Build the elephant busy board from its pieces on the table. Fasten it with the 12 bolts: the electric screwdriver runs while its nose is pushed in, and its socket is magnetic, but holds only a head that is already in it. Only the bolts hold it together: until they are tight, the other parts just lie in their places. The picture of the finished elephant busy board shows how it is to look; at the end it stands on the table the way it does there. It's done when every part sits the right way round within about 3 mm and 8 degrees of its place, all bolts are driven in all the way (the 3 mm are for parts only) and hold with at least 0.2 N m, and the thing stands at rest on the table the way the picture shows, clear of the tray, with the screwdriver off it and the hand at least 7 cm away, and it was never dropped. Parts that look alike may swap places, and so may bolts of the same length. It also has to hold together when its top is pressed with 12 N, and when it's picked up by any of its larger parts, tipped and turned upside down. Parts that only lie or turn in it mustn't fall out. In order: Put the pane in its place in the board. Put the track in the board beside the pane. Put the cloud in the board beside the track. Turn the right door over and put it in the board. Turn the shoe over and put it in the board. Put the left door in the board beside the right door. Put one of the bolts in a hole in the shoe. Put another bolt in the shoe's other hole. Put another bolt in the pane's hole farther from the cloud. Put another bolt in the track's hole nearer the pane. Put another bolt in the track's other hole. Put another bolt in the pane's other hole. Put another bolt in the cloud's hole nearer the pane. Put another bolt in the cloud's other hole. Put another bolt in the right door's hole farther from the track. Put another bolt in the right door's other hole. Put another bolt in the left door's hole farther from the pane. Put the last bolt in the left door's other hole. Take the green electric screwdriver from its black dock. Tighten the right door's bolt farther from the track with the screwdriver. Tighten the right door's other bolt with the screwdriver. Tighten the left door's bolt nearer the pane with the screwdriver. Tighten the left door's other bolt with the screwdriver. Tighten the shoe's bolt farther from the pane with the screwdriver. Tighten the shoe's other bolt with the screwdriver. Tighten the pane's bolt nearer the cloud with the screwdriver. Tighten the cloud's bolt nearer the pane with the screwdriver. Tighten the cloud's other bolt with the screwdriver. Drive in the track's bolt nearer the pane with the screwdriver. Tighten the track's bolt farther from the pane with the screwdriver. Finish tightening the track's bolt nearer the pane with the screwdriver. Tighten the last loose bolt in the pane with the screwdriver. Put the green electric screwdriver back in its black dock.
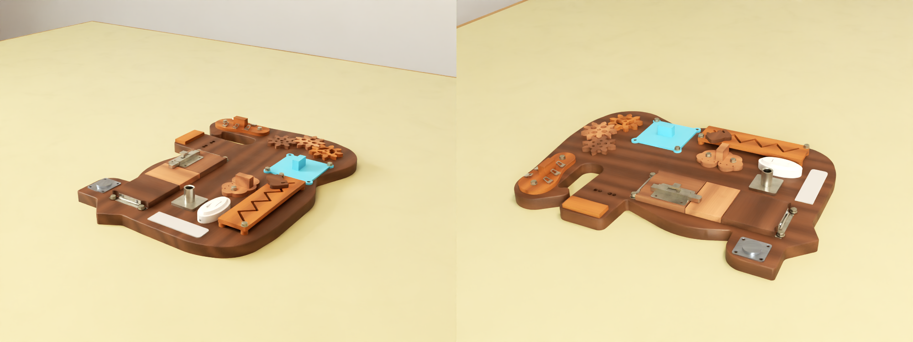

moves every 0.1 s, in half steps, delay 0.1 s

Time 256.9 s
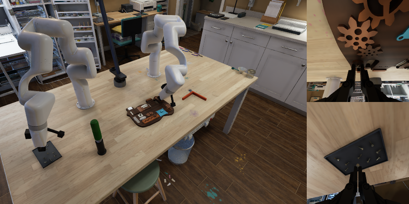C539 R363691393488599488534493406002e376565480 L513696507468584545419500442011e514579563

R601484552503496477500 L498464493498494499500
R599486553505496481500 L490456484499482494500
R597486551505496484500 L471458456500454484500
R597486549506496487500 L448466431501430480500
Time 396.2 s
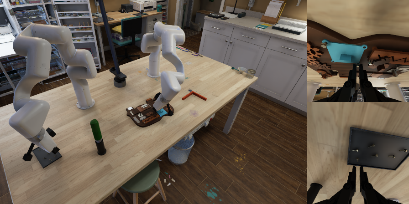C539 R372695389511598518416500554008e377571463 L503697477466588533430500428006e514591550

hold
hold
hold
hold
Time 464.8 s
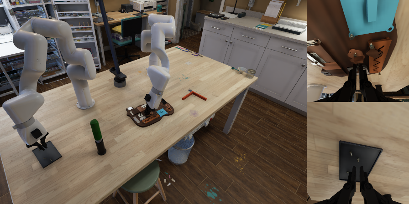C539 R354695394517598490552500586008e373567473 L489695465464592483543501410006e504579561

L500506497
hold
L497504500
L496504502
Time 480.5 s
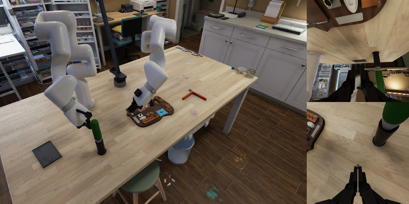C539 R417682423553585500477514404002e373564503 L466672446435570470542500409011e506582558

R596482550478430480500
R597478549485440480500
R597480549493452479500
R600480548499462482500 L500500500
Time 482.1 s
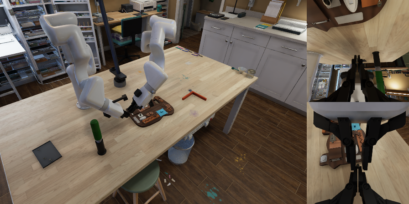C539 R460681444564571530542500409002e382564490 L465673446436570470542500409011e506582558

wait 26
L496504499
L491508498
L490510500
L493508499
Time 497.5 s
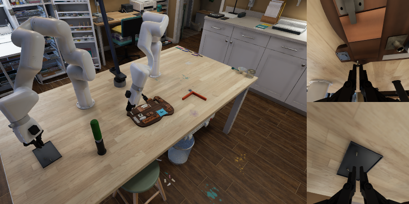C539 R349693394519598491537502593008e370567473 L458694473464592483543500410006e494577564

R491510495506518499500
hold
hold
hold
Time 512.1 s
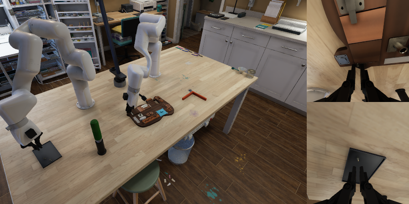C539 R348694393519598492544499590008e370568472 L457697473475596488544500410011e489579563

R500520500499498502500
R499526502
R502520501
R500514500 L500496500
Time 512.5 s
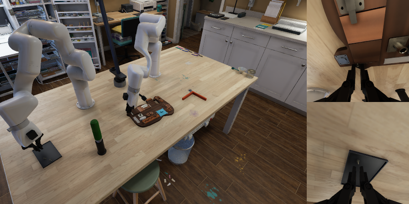C539 R347698394518598491543500590008e369569469 L457697473475596488544500410011e489579563

R502510501e491504495 L500490500
R500508500 L500486500
R500504500500500500500 L500484500
R502504501 L500488500
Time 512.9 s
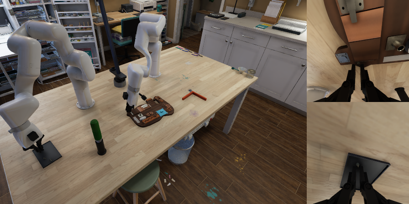C539 R348700394518598492543500590008e368570468 L457695473475596488544500410011e489578564

hold
R500502500
R498502499
hold
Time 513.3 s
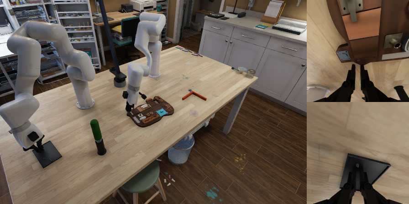C539 R348701394518598492543500590008e368570468 L457694473475596488544500410011e489577564

hold
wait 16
R500502500500500500495
hold
hold
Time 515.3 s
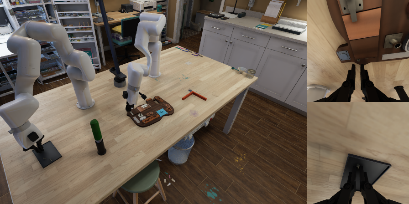C539 R347701394518598491543500590006e367570468 L457694473475596488544500410011e489577564

R500500500500500500494
R500496500
hold
R500502500
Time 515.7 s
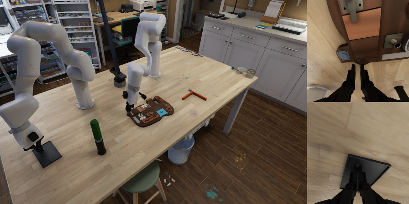C539 R347700394518598491543500590002e368570468 L457694473475596488544500410011e489577564

hold
hold
hold
hold
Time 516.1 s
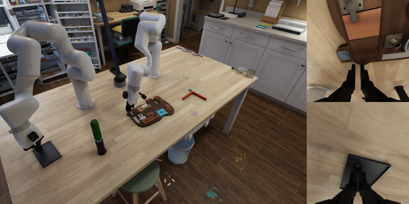C539 R347701394518598491543500590002e367570468 L457694473475596488544500410011e489577564

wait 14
R502496501500498500500 L501496498
R505478507497492500500 L507474491498500506500
R512456514494482501500 L514448476494500513500
R529452531489454501500 L530428452489502527500
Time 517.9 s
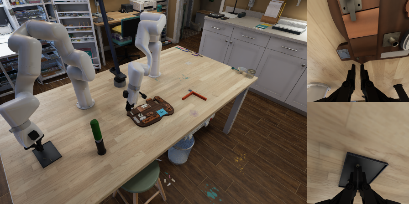C539 R348696395519598491538502593002e369568472 L459689470472595486544500410011e491576566

R549466551483426502500 L537426437486504537500
R558480562479410504500 L547424425482502542500
R557482557475406503500 L540426424481502544500
R557488547475404503500 L529442428482502539500
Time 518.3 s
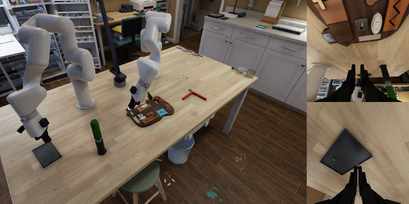C539 R359691406522597488480516597002e375564487 L466674457447582477542501409011e501576564

R556496539475404503500 L515464436482500532500
R553498527472406503500 L494494457489500520500
R552498518472406503500 L481512475
R554496509470404502500 L484516488
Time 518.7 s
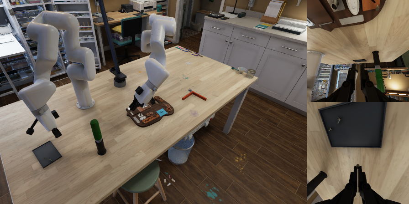C539 R370690412528595487425530559002e378564495 L467671447436571471542500409011e505580559

R557492502470406502500 L491512495
R560490502469406501500 L497506498
R562488503467408500500
R567486505466408498500 L497502500
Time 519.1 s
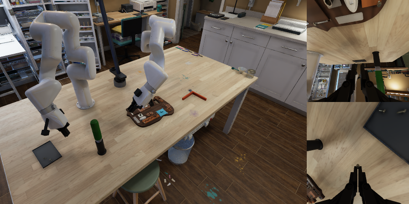C539 R384688413537592488408535483002e377564497 L465672446436571471542500409011e505581558

R575486508466408498500 L498502499
R581484513464408497500
R585484519465410493500e503500512
R593482525465408490500
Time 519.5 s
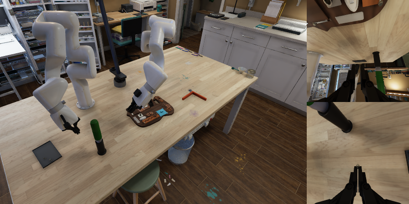C539 R399685415545589492435526429002e377564501 L465673446436571470542500409011e505582558

R596482530466410488500
R603480541467412487500
R598482550471422485500
R592482558476430481500
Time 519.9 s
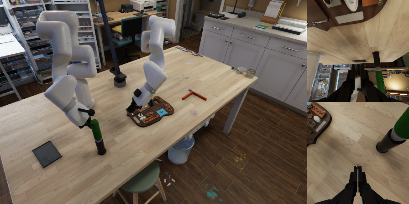C539 R419681423555584502490510401002e376564503 L465673446436571470542500409011e505582558

R592482565482436478500
R589482565489446479500
R589482565495454481500
R592484548502466484500
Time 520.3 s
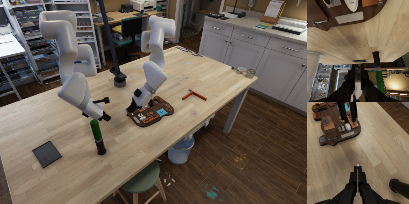C539 R438677437562576519530498405002e375564503 L465673446436571470542500409011e505582558

R595490532507478488500
R584502520506486492500
R564514515505492494500 L500500500
R543522511
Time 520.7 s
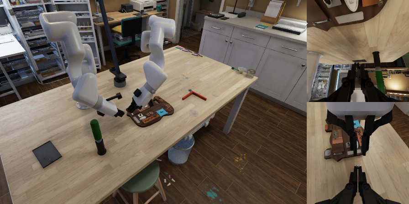C539 R455677442564571529542500409002e380564494 L465673446436571470542500409011e505582558

R528522510
R518516506
R509510505
hold
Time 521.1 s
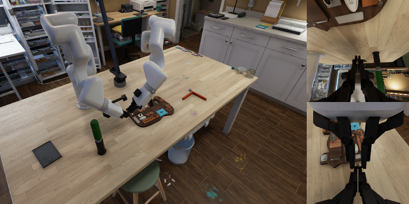C539 R459681443564570530542500409002e382564490 L465673446436571470542500409011e505582558

R503502502
hold
hold
hold
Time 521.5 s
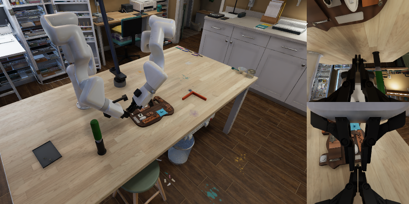C539 R459681444564571530542500409002e383564490 L465673446436571470542500409011e505582558

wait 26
L498502499
L495506496
L491508495
L491508495
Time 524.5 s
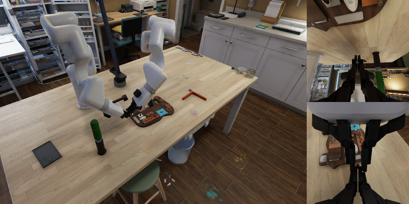C539 R459681444564571530542500409002e383564490 L464674446436571470542500409011e504582557

L494506498
hold
hold
L498502499
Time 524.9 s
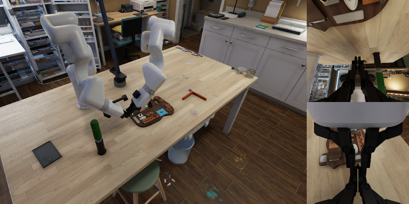C539 R459681444564571530542500409002e383564490 L463674445436571470542500409011e504583556

hold
hold
L500500500
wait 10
L500500500500502500489
hold
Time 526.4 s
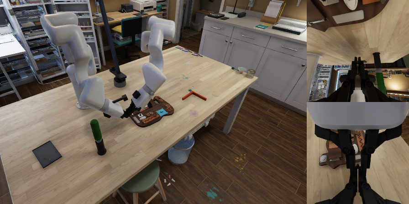C539 R459681444564571530542500409002e383564490 L463675445436571470542500409011e504583556

L500500500
hold
hold
hold
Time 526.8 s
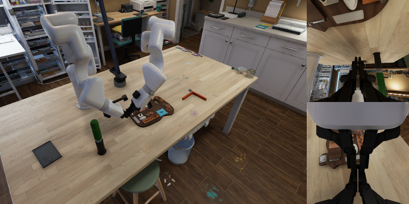C539 R460681444564571529542500409002e383564490 L463675445436571471541500409007e504583556

hold
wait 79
R500500500500500500514
R500500500500500500503
hold
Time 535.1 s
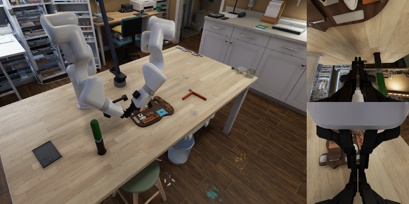C539 R460681444564571529542500409002e383564490 L463675445436571471541500409006e504583556

hold
hold
R500500500
R496498499
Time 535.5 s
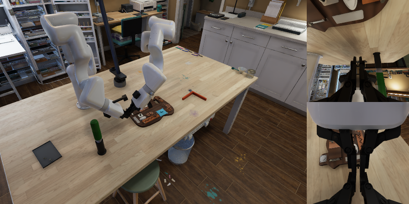C539 R459681444564571530542500409008e383564490 L463675445436571471541500409006e504583556

R478488493
R457478484499502502500 L502500504501498498500
R435480476498504503500 L514496521505496494500
R420492475498508506500 L520502539508492486500
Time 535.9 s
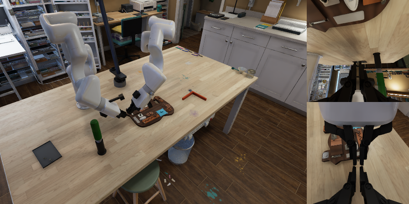C539 R449678440564572527540499408008e379564495 L465674448438573471543501410006e504582557

R409504466497518510500 L511532557517486472500
R402512456497528513500 L492566575524480463500
R405518446504538518500 L483578573523478462500
R410518439512548520500 L492570555516480467500
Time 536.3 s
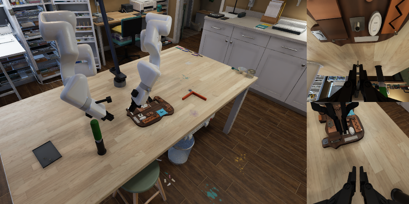C539 R433680432562577516523502403008e375564500 L464685460457587475554502416006e497577563

R410516436521560522500 L497558533512488479500
R406518441528570522500 L496544518506494489500
R407520447534580519500 L501526506
R408520455538584517500 L500512503
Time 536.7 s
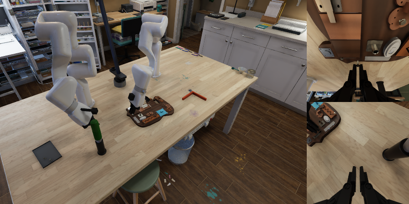C539 R414683420554584503475520405008e376564498 L464694465468592478559501419006e493579562

R410520465540588517500 L498504499
R419516474540588514500 L500504500
R424518483541590512500
R428514481541592509500
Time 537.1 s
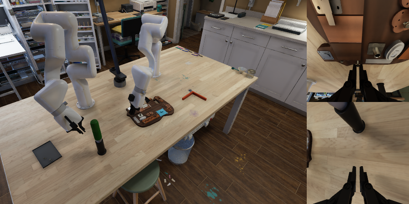C539 R396687415546589497423538448008e376564495 L464695465468592478559501419006e493579561

R436514478539590508500
R438514466539590505500
R443512453539590505500
R448512443539590505500
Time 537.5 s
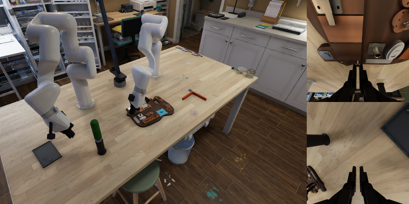C539 R383690408539592495409540515008e376564488 L464695465468592478559501419006e493579561

R450508437538594504500
R452508439536592503500
R453506443533586503500
R457508445530580504500
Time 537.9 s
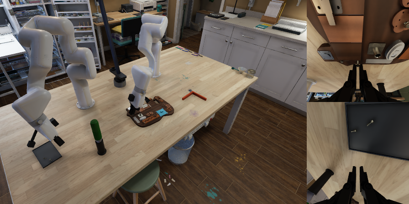C539 R372692395533594496444523580008e375566476 L464695465468592478559501419006e492579561

R459508452528574504500
R465508457523564503500e488514460
R465508460522562502500
R470508464520558501500
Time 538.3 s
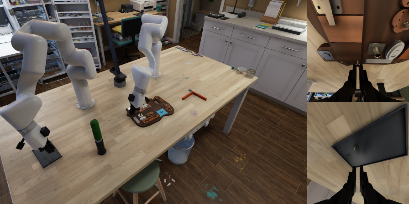C539 R365693387530595498481508598008e373570466 L464695465468592478559501419006e493579561

R475506473517546501500
R482504481512532502500
R490502490506516502500
R497500495502506501500
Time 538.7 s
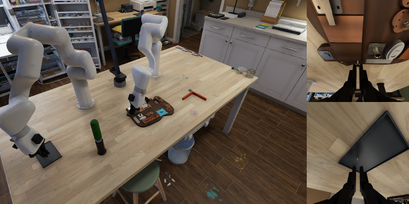C539 R361694382529596499506499600008e373572462 L464695465468592478559501419006e493579561

hold
hold
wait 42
L500502500
L500504500
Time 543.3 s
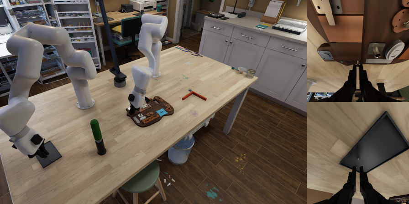C539 R361694382529596499506499600008e373572462 L464695465468592478559501419006e493579561

L500508500498500499500
hold
hold
hold
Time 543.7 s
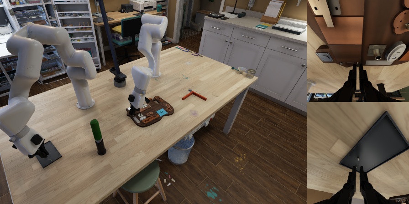C539 R361694382529596499506499600008e373572462 L464696465468592477559500419006e492579561

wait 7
L500502500
L498506499505500494500
L497508498509500489500
L494506498510500487500
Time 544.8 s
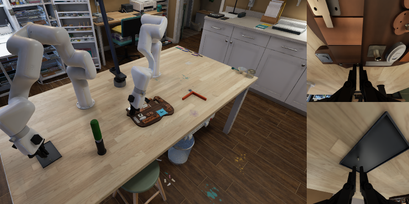C539 R361694382529596499506499600008e373572462 L463697464471594480558500419006e490580560

L500504500506500489500
L500502500504500495500
L500502500502500497500
L500504500
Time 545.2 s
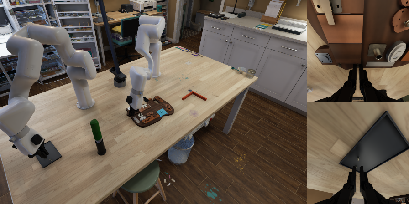C539 R361694382529596499506499600008e373572462 L463697464476596483559500419006e488581560

L499504502501500498500
L499504502501500498500
hold
hold
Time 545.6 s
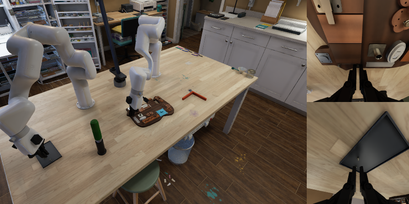C539 R361694382529596499506499600008e373572462 L463697464477596484558500419006e488581560

hold
hold
hold
hold
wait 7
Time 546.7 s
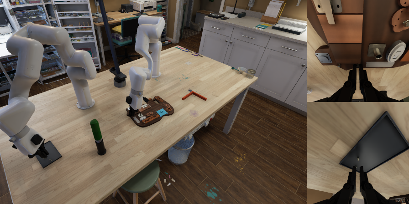C539 R361694382529596499506499600008e373572462 L463697464477596484558500419006e488581560

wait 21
L500502500
L500500500
hold
hold
hold
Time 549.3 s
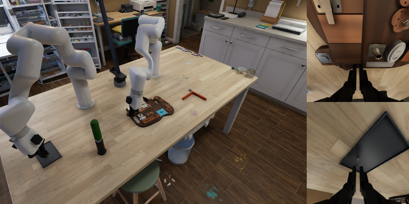C539 R361694382529596499506499600008e373572462 L463697464477596484558500419006e488581560

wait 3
L500500500500500500515
L500500500500500500505
hold
hold
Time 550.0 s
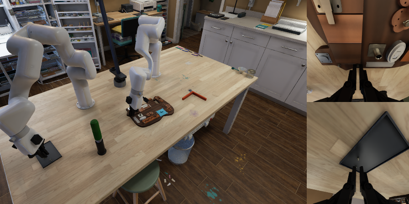C539 R361694382529596499506499600008e373572462 L463697464477596484558500419011e488581560

R500506500
R499516502
R500526503
R500524503
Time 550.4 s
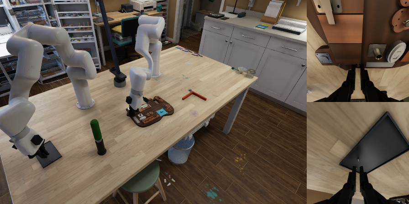C539 R361696382529596499506499600008e372573460 L463697464477596484558500419011e488581560

R500518500 L500496500
R498512499 L500490500
R500508500 L500486500
R501504498 L500484500
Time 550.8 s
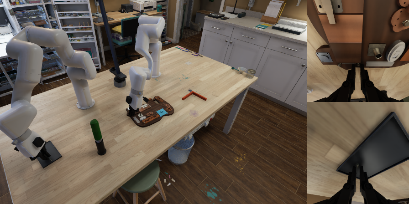C539 R361700382529596499506499600008e372574458 L463696464477596484558500419011e488580560

R500504500 L500486500
R500504500
hold
hold
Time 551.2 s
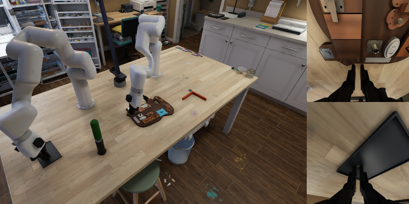C539 R361700382529596499506499600008e372574458 L463694464477596484559500419011e488580561

R500504503
hold
hold
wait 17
R499504502501500498495
